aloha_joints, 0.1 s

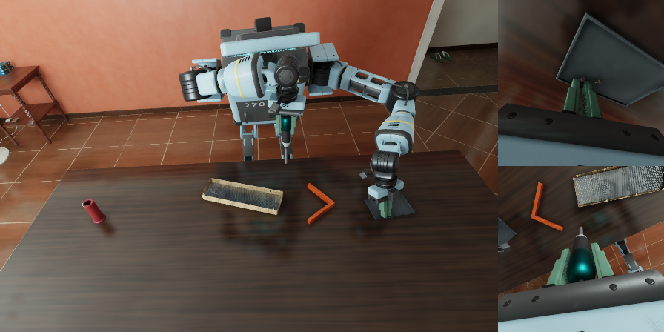R joints 146 2 -85 80 -68 100 96, 459 59 295, 1 0 -100, -27 -96 0, 34. L joints 117 55 -98 87 -110 67 -119, 624 402 18, 31 13 -94, -40 92 0, 7. Torso joints 329. Base. Camera 1240 -23 887, -72 -5 -69, 0 100 -8
[2.045, 0.968, -1.705, 1.523, -1.921, 1.173, -2.079, 0.06, 2.555, 0.034, -1.483, 1.390, -1.182, 1.741, 1.679, 0.31, 0.329, 0.000, 0.000, 0.000]

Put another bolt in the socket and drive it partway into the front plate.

[2.043, 0.965, -1.705, 1.520, -1.921, 1.172, -2.079, 0.08, 2.556, 0.033, -1.482, 1.388, -1.181, 1.742, 1.678, 0.18, 0.329, 0.000, 0.000, 0.000]
